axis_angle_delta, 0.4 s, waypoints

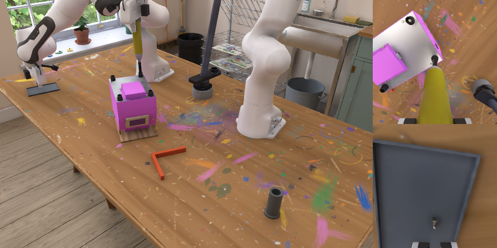R 568 -585 42, 1 0 -100, 10 99 0, 10. L 328 -48 392, -1 0 -100, -82 -57 1, 34. Camera 1031 974 735, -58 -61 -54, -73 69 0

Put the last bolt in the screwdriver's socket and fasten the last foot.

right position: 0.0 0.0 0.0; gripper: 0.9
left position: -0.1 0.1 -0.5; rotation: 1.00 0.10 0.02 0.5; gripper: 0.0
